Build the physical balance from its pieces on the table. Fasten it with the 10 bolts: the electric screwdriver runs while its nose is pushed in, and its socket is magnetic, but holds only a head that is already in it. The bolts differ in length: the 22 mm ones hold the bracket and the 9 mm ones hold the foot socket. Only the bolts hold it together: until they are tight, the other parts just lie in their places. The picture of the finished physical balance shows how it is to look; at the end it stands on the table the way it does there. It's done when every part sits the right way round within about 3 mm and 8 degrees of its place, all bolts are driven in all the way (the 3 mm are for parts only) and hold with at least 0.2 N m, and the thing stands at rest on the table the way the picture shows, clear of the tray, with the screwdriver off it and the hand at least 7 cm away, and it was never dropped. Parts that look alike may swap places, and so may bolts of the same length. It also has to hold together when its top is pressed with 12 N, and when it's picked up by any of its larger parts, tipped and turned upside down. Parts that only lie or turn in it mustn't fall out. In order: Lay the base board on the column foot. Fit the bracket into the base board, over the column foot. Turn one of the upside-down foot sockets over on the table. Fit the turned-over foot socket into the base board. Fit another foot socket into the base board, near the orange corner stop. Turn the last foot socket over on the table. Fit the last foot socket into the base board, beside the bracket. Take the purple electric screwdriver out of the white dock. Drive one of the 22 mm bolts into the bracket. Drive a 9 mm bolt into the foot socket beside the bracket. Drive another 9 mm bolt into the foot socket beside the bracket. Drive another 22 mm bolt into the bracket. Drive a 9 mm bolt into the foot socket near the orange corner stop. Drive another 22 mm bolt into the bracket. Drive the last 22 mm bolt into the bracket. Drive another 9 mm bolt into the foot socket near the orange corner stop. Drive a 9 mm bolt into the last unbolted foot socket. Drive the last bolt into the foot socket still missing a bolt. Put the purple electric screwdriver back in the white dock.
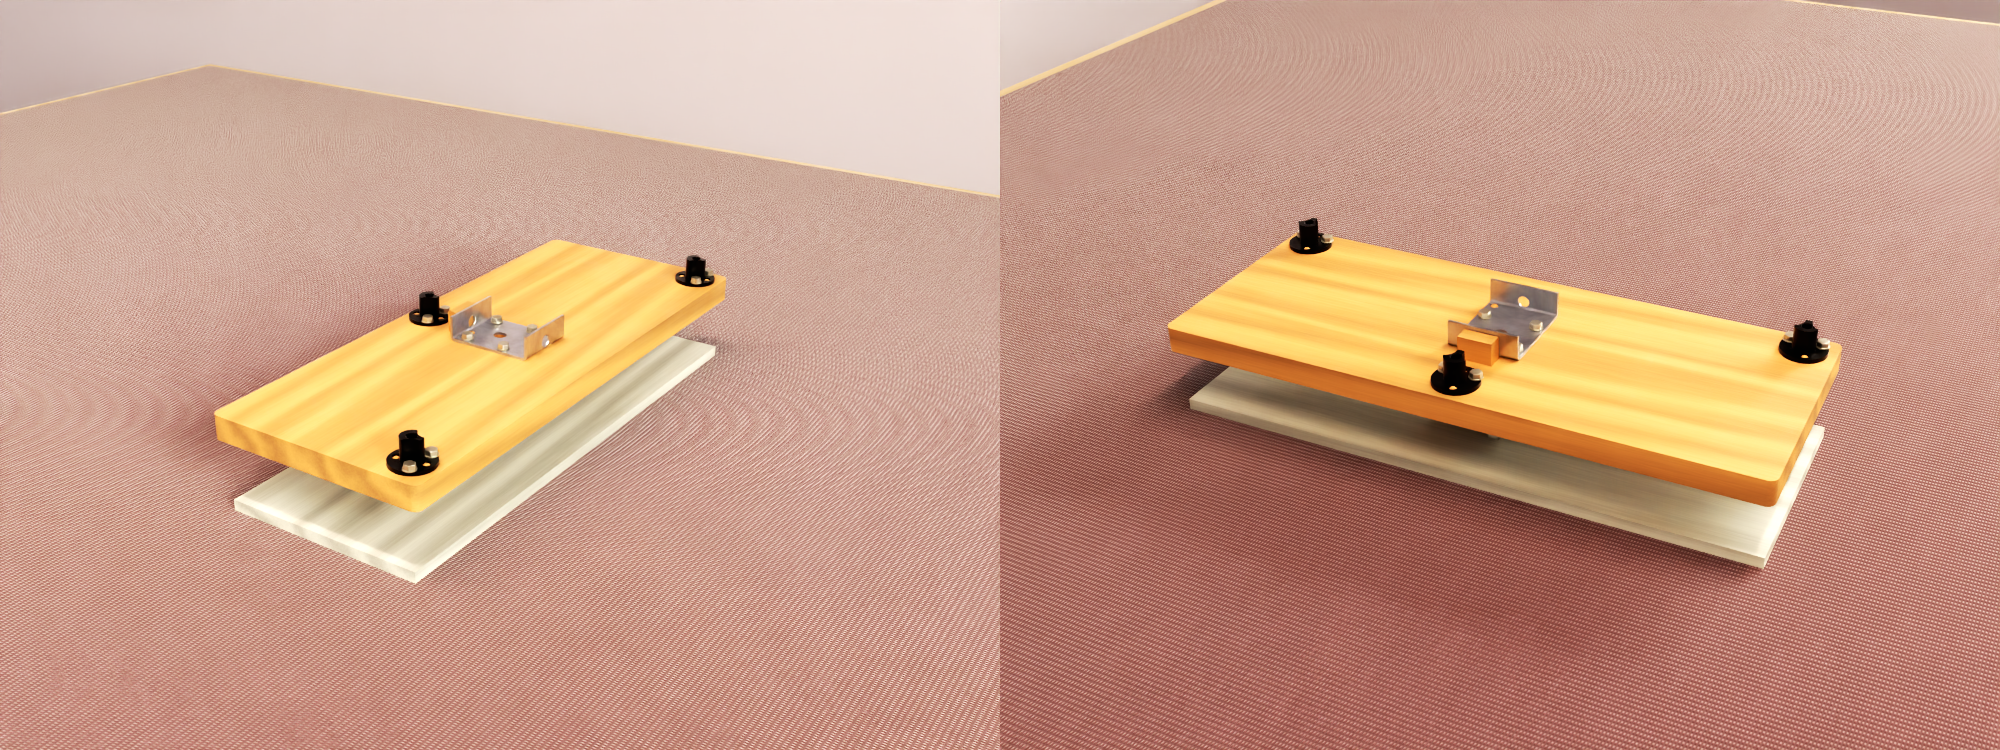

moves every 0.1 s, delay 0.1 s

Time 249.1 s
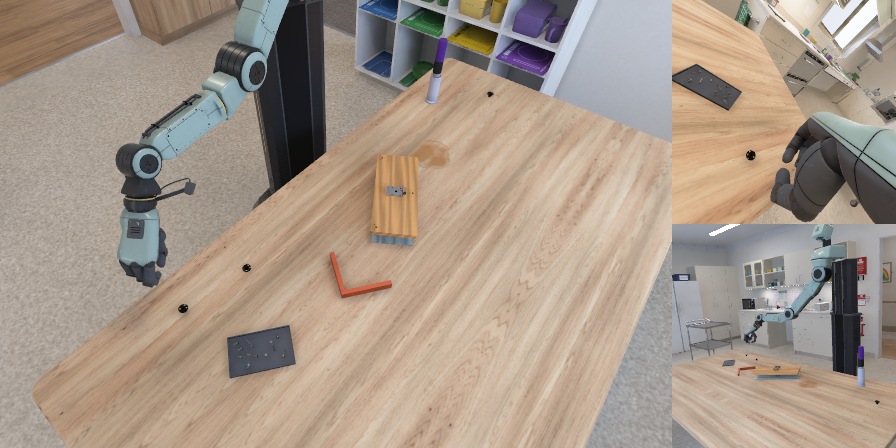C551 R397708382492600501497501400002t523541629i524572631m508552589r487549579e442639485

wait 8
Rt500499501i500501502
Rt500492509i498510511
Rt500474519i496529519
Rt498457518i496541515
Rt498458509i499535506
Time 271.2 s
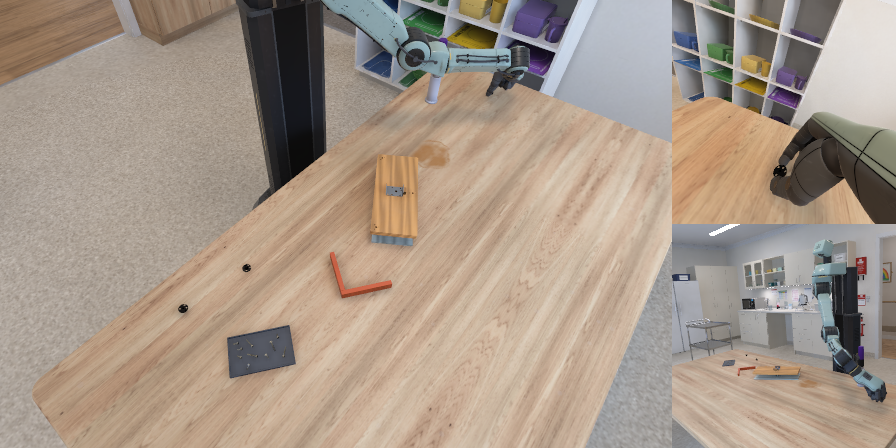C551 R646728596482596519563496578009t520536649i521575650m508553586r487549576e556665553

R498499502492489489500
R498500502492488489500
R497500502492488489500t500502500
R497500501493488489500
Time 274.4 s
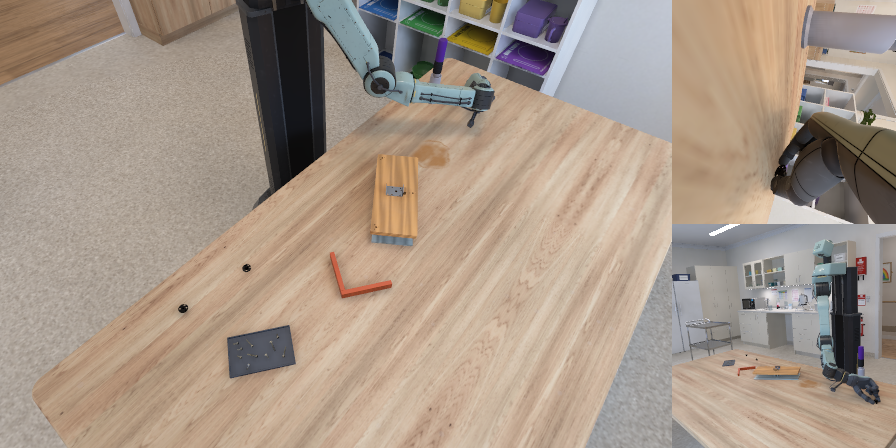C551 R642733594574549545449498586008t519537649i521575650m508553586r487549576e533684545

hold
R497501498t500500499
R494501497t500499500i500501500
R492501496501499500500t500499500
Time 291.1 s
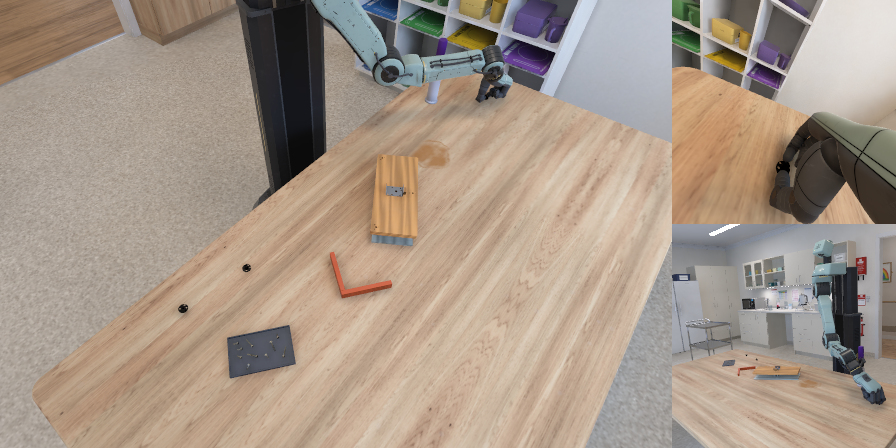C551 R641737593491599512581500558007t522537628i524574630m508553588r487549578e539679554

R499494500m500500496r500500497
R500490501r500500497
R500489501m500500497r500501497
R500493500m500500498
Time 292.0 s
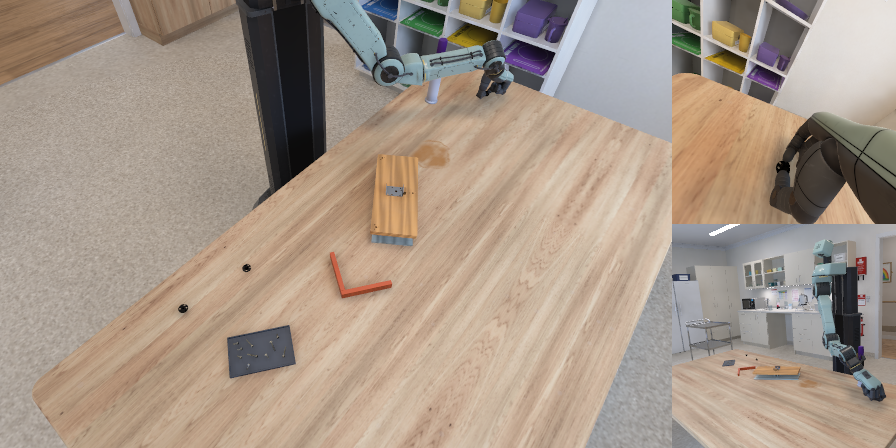C551 R641733594491599512581501558007t522537628i524573630m508552582r487550573e539680554

hold
hold
Rt500502500
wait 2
Ri500498499
hold
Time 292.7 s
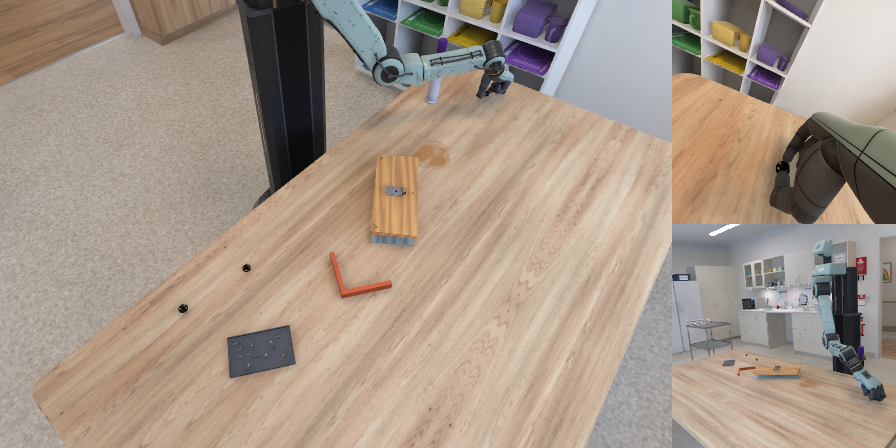C551 R641733594491599512581501558007t522537629i524573630m508552582r487550573e539680554

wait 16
Rt500502499i500499500
hold
Rt500503499i500498500
hold
hold
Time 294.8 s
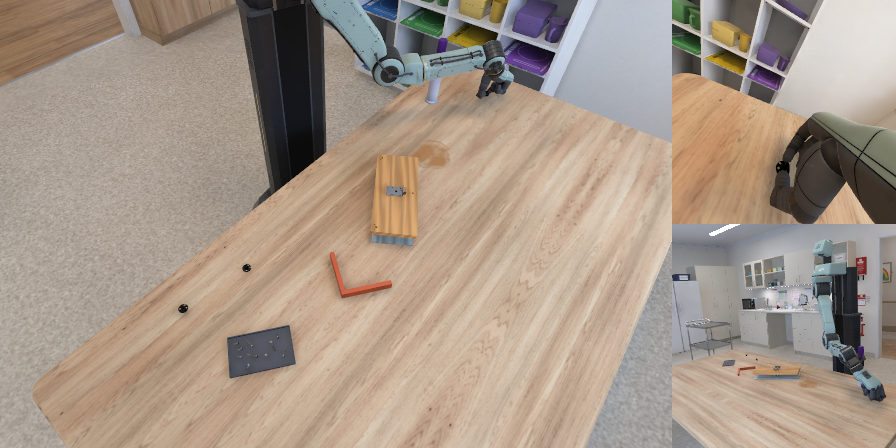C551 R641733594491599512581501558006t522537629i524573631m508552582r487550573e539680554

Ri501497499
hold
R500498500
R500495500
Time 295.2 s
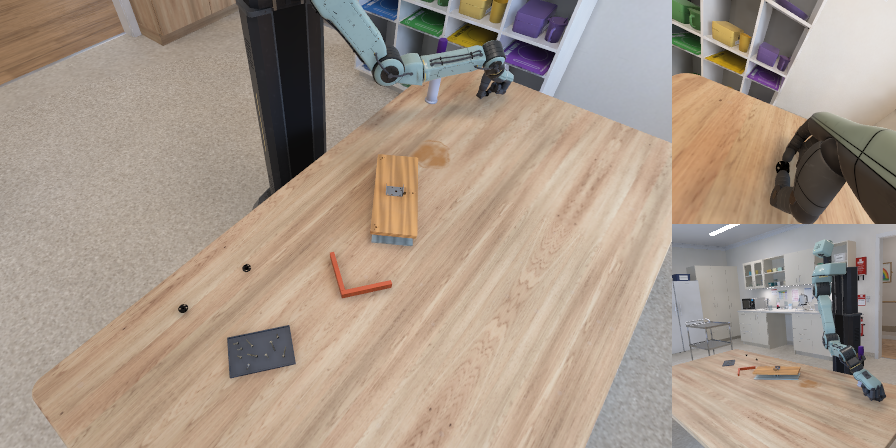C551 R641733594491599512581501558006t522537629i524573631m508552582r487550573e539680554

R500490500t501503499e500491500
R500485500e500483500
R500481500e500479500
R499478500e500477500
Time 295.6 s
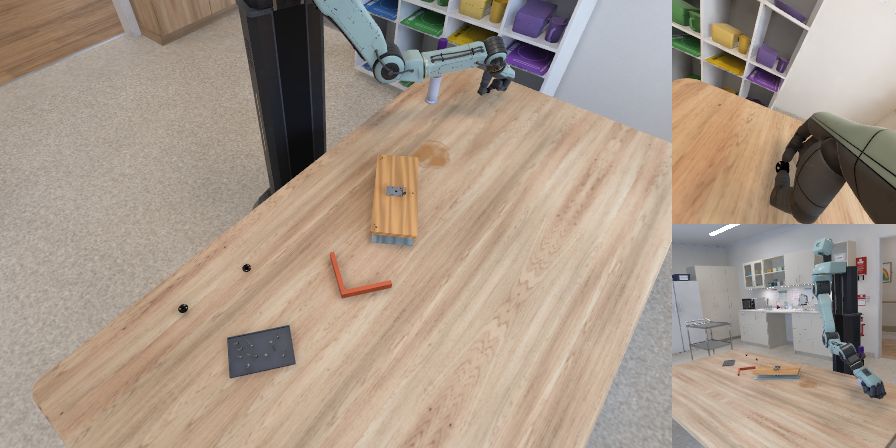C551 R641727594491599512581500558006t522537629i524573631m508552582r487550573e539674554

R500474500e499473500
R500471500e500469500
R499468500i500497498e499464500
R499466500e499459500
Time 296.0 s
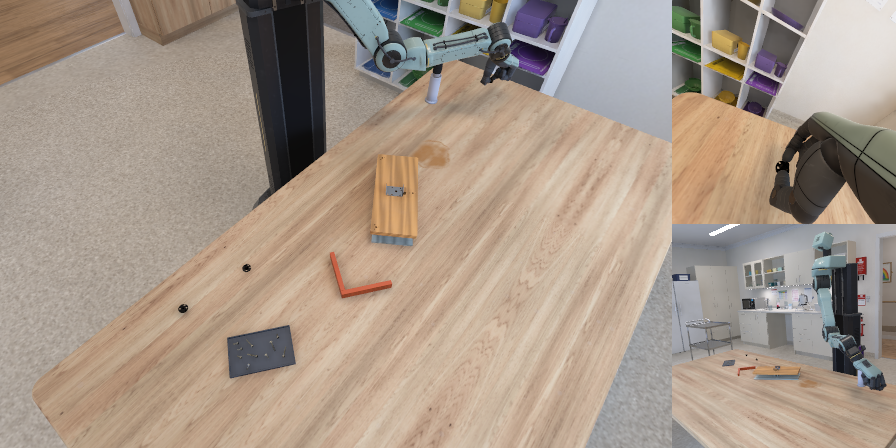C551 R641715594491599511581501558006t522537629i524573631m508552582r487550573e540663554

R500464500e498453500
R500464499e497447499
R499464499e496442499
R499464500e494437499
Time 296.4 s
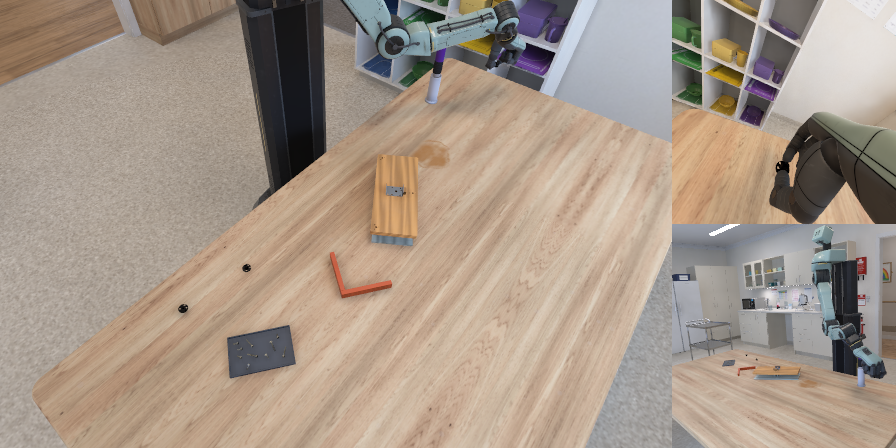C551 R641699594490599511581501559006t523537629i524573631m508552582r487550573e541652555

R498466500e493433499
R498468500e492431499
R498470500e491429499
R499473500e490428499
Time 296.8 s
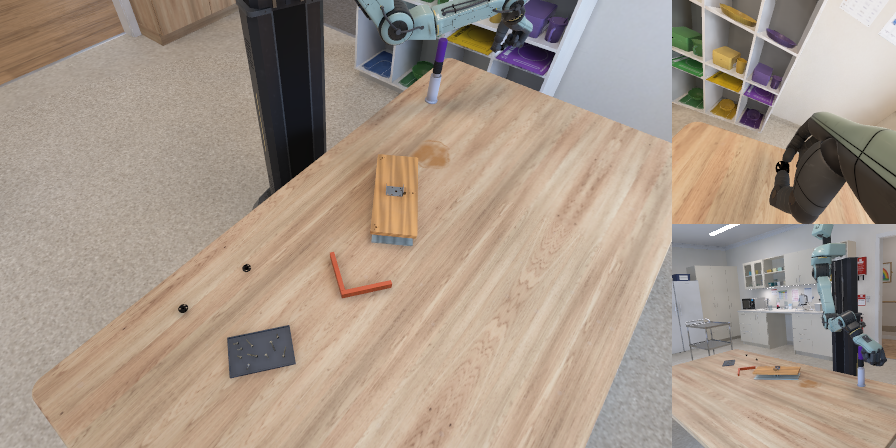C551 R641684594489599511581502559006t523537629i524573631m508552582r487550573e542642555

R498477500e489430499
R498481499e488433498
R498486499e488438498
R498491500t500503499e488445499
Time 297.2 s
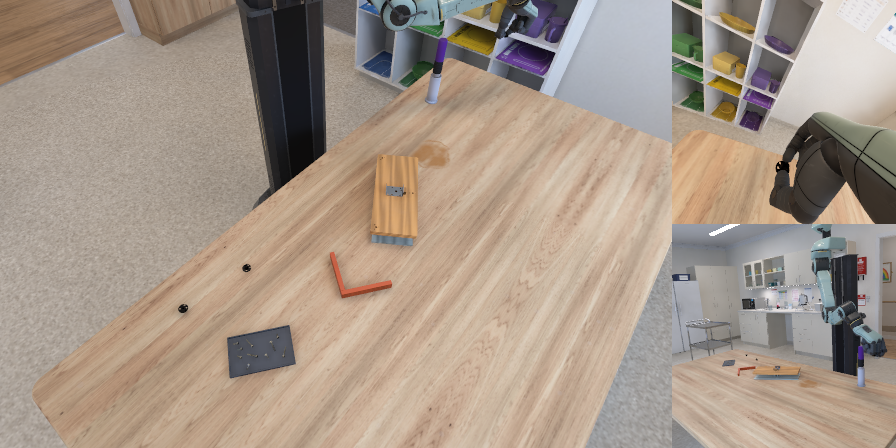C551 R641675594489599511581502559006t523537629i524573631m508552582r487550573e542632555

R498496500e489453499
Re491462499
Re493471499
Re494479499
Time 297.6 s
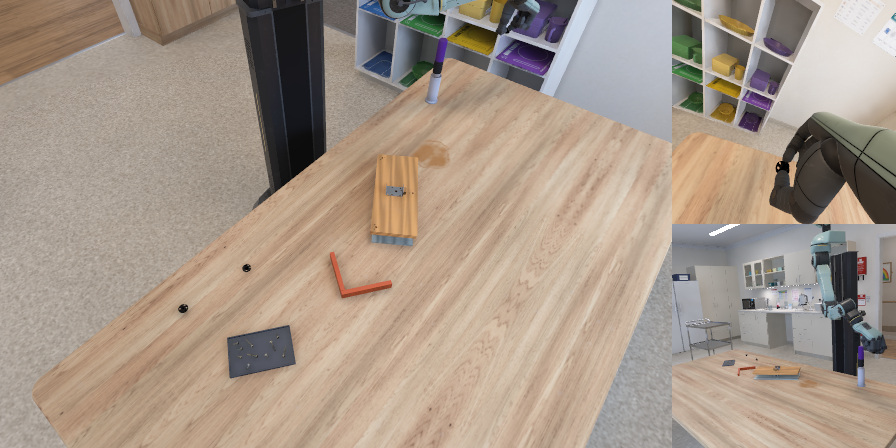C551 R641673594490599511581501559006t522537629i524573631m508552582r487550573e540623554

hold
hold
hold
R497499497
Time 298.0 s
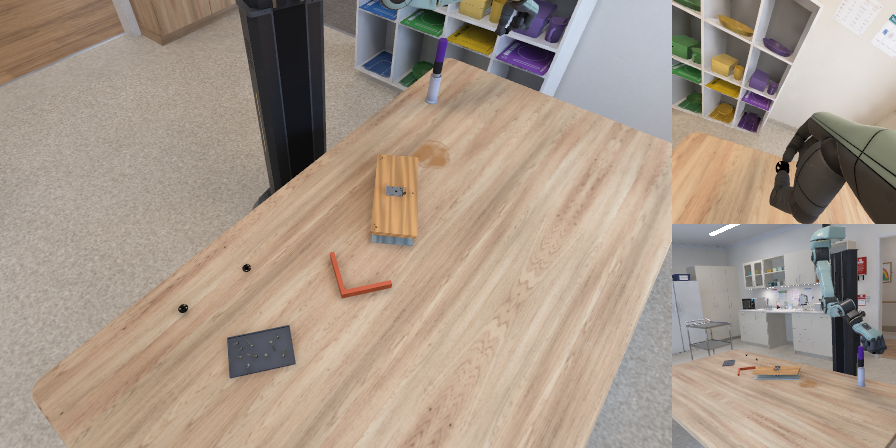C551 R641673594491599512581501558006t522537629i524573631m508552582r487550573e539620554

R488503490500499499500
R479508481500497499500
R473510475500496500500
R471511471500496500500
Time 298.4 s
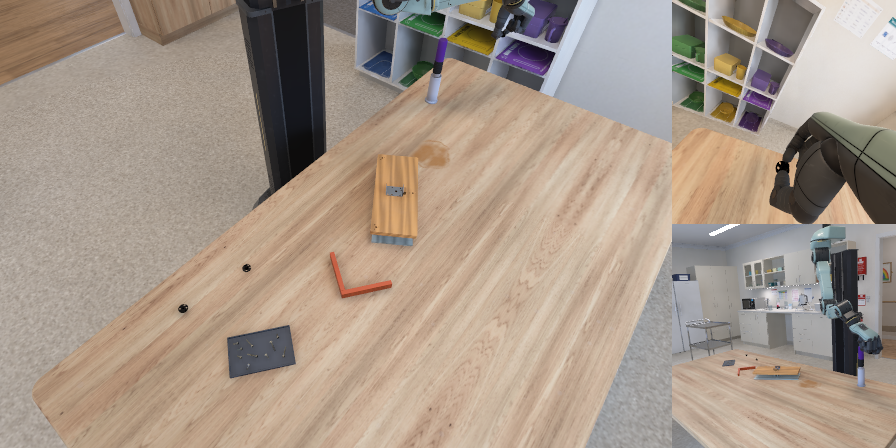C551 R634676588492599511579500561006t522537629i524573631m508552582r487550573e531626551

R470514468500496500500
R468515466500495501500
R468514466500495501500
R468513467500495501500
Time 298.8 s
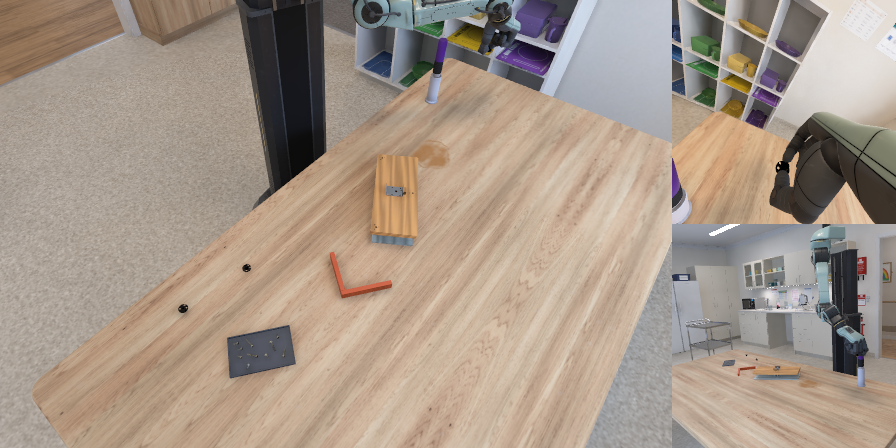C551 R621681573492599511575499566006t522537629i524573631m508552582r487550573e519632545

R468514467500495501500
R468514466500495501500
R467513467500495501500
R467513467500495501500
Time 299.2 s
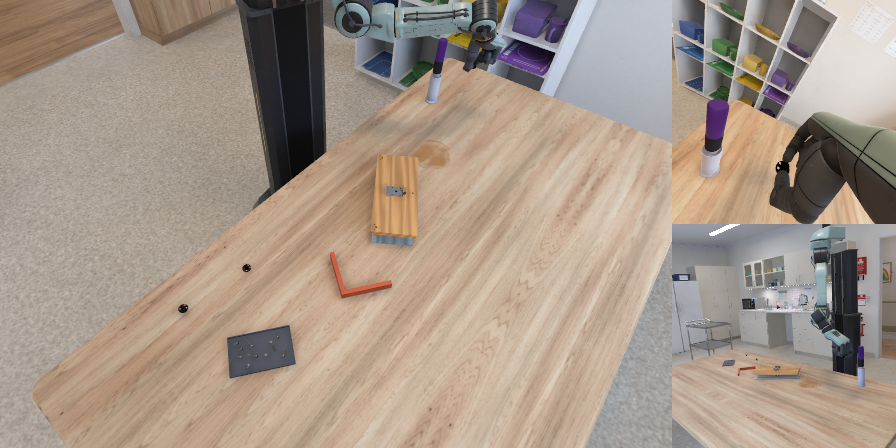C551 R607687558491599511570499571006t522537629i524573631m508552582r487550573e508635541

R467514467499495501500
R468513467499495501500
R468513467500495501500
R467514467500495501500
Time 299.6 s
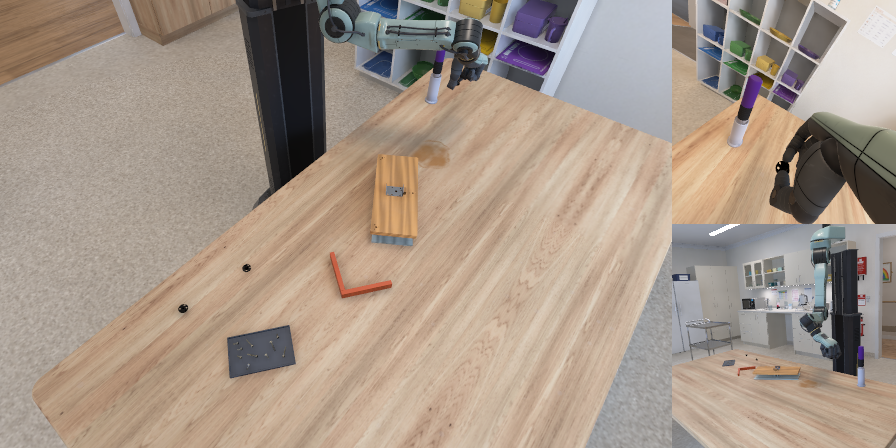C551 R592693544491599510565498576006t522537629i524573631m508552582r487550573e500637540

R467514468499495501500
R467514468499495501500
R468513468499495501500
R468513468499495501500
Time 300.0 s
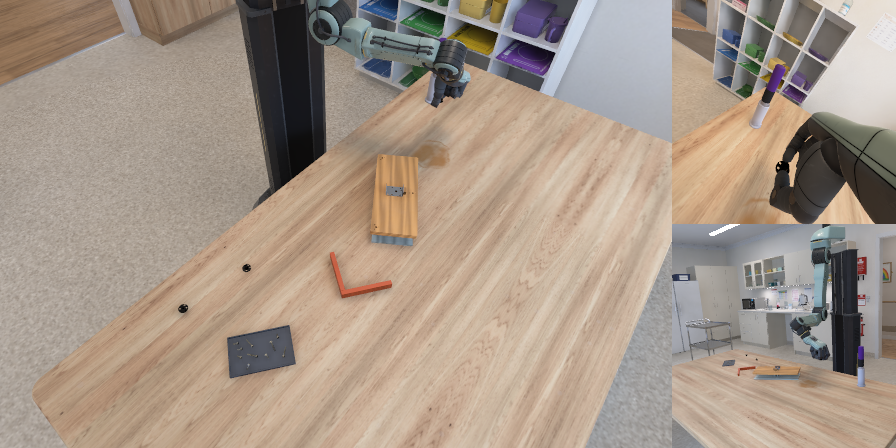C551 R578699530491599510559498581006t522537629i524573631m508552582r487550573e494638538

R468513467499495501500
R468513466499495501500
R468513466500495502500t499503498
R468513466500495502500
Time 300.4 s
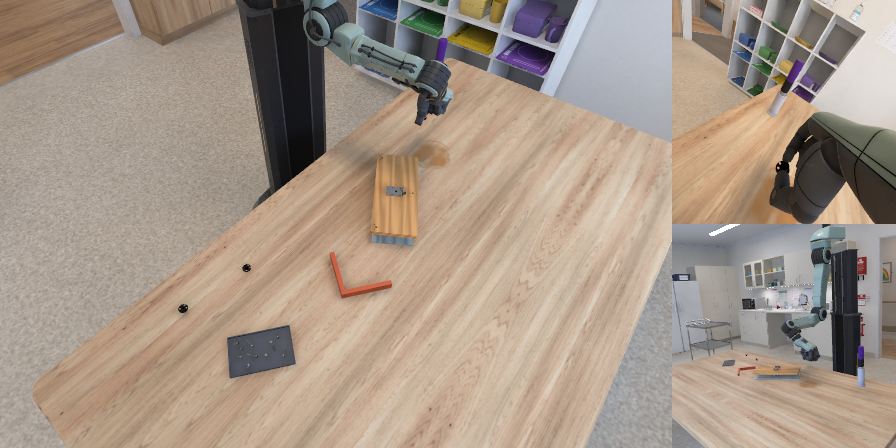C551 R564705515490599509553498585006t522537629i524573631m508552582r487550573e493638536

R467513466499495501500
R469515468499495501500t500503499
R473518471499496501500
R478519476499497501500
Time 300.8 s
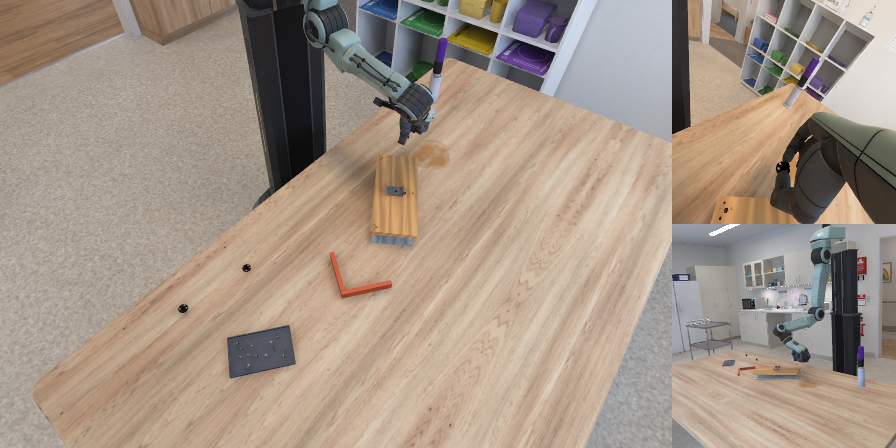C551 R550711501490599509547497588006t521537629i524573631m508552582r487550573e493637531

R482519481499497502500t501503499
R487514486
R494506493499499501500
hold
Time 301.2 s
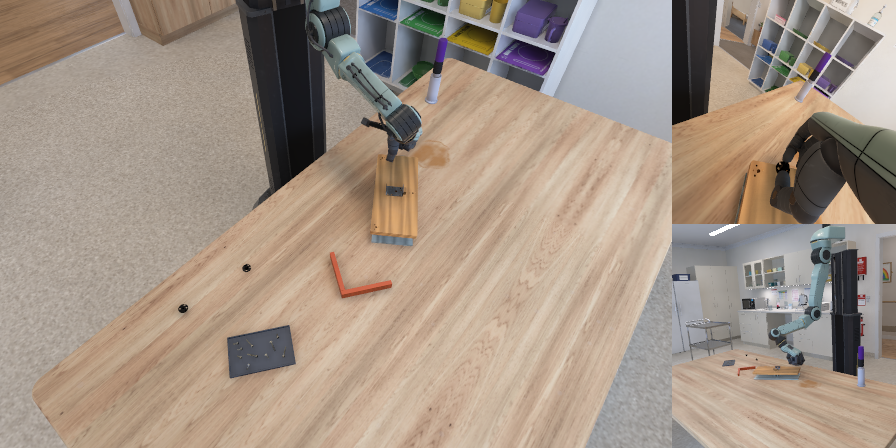C551 R543718494489599508545498589006t522537629i524573631m508552582r487550573e495636527

hold
hold
hold
hold
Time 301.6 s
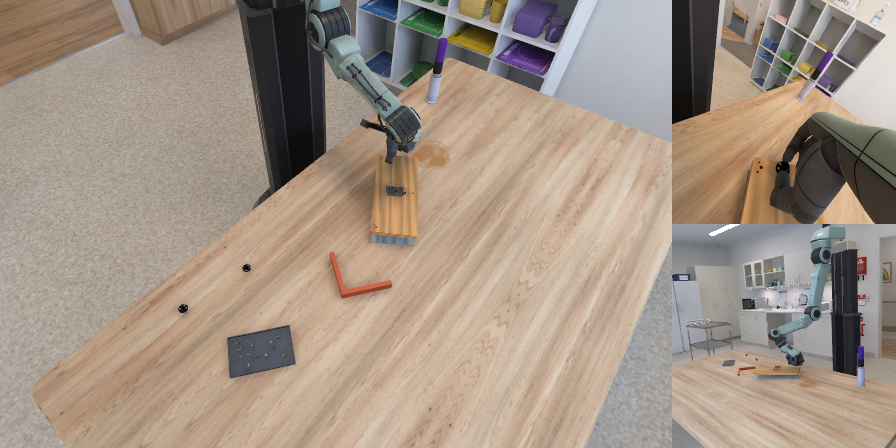C551 R543718493488599507544499590006t522537629i524573631m508552582r487550573e495636527

hold
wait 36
R497501501
R491504504i500498499
R486506506500501500500
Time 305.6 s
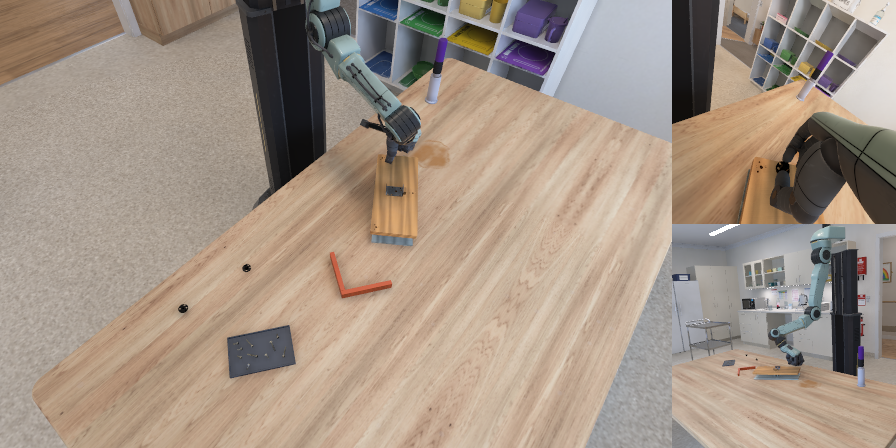C551 R542718494488599507544499590006t522537629i524573631m508552582r487550573e494637528

R485506506
R488507505
R493507503499500501500
R497505501
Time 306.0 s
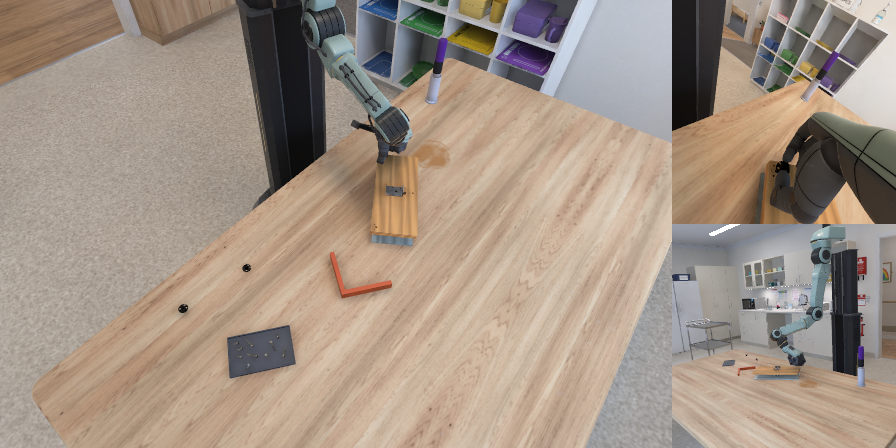C551 R537721496489599507545499589006t522537629i524573631m508552582r487550573e491637531

R499502500500500500500
hold
hold
R500500501
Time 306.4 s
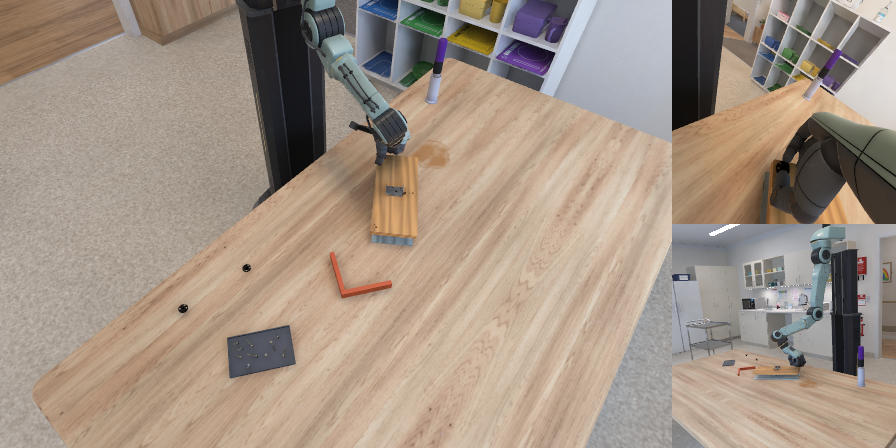C551 R536722496488599507545499589006t522537629i524573631m508552582r487550573e491637531

hold
hold
R501500500
hold
hold
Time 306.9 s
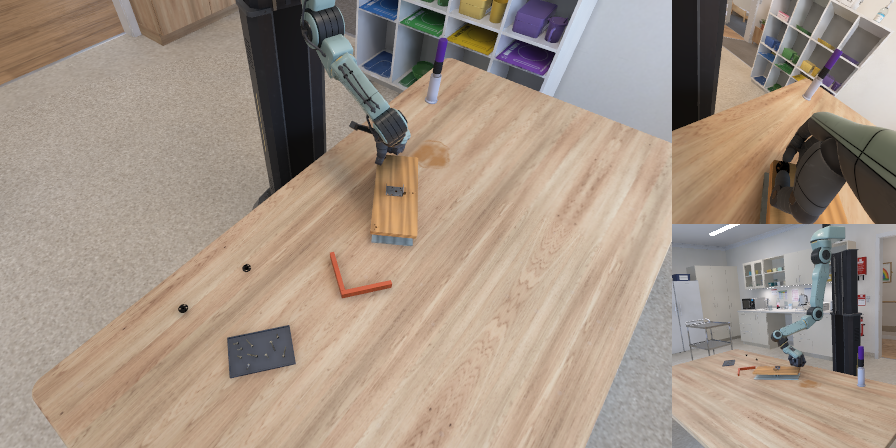C551 R536722496488599507545499589006t522537629i524573631m508552582r487550573e491637531

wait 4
R500503500
R500505500
R500505500e500504500
hold
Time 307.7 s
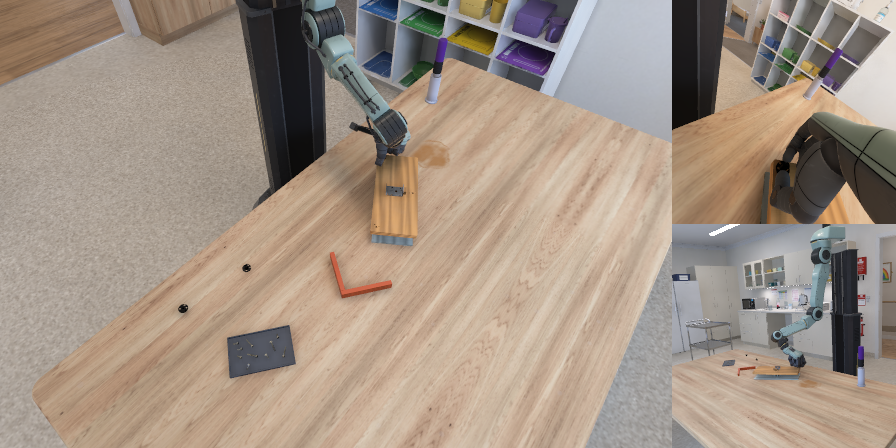C551 R536724496488599507545499589006t522537629i524573631m508552582r487550573e491638530

hold
hold
hold
hold
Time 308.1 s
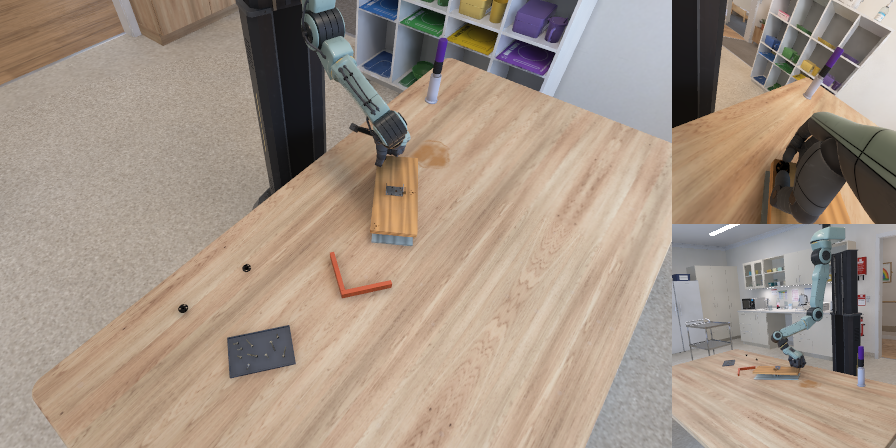C551 R536724496488599507545499589006t522537629i524573631m508552582r487550573e491638531

Rt500502499
Rt500501500i500499500
Rt500499500i500501500
hold
Rt500498500i500502500
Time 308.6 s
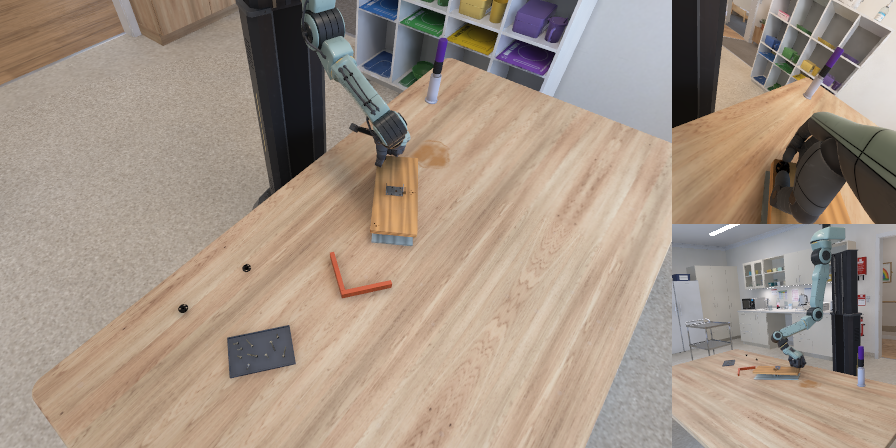C551 R536724496488599507545499589007t522537629i524574631m508552582r487550573e491638531

hold
Rt500496501i499503500
Rt500495500i499505500m500500502r500499502
Rt500496500m500500505r500499504
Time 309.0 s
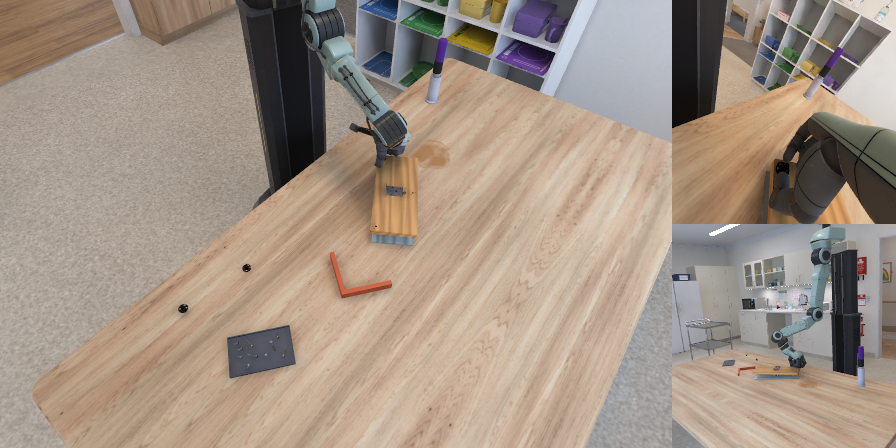C551 R536724496488599507545499589012t522533629i523577631m508552582r487549573e491638531

Rm500500506r500499505
Rr500500504
Rm500500503r500500503
hold
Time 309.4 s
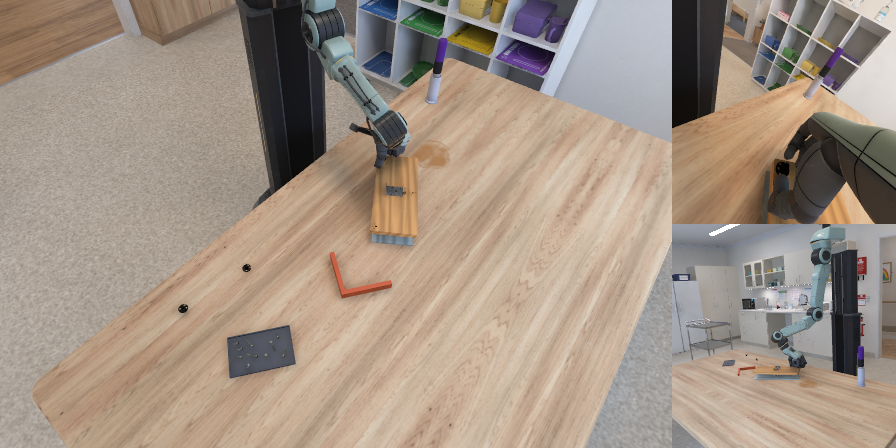C551 R536724496488599507545499589015t522531629i523580631m508552589r487548579e491638531

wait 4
R500499500
R500494500
R501488500
R502485501t500501500
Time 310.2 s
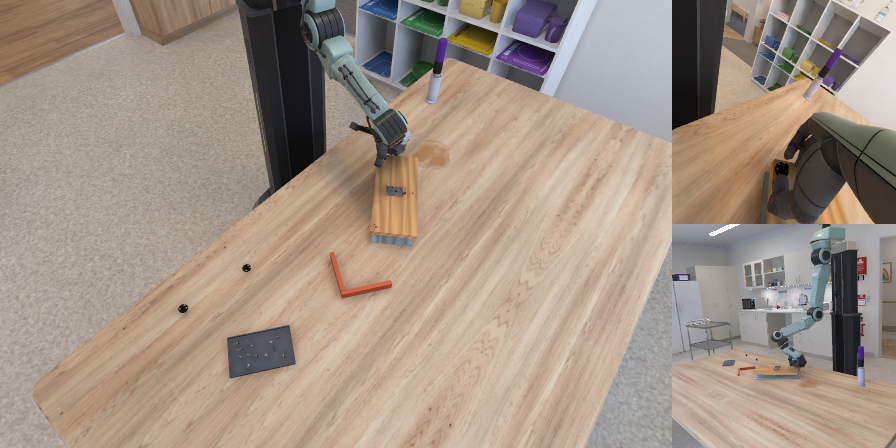C551 R537721496488599507545499589016t522531629i523580631m508552589r487548579e490639532

R505486502500500499500
R512489505499500498500
R521491509498500496500
R529495513497500494500
